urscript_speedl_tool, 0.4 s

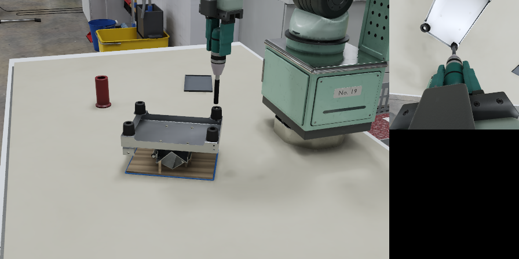R 61 315 1048, -1 100 0, -61 0 79, 35. Camera 591, 1 45 89, 100 -2 0

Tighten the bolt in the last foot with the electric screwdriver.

speedl(in_tool([-0.006, 0.004, 0.019, 0.00, 0.00, 0.00]), a=5)
rq_move(254)
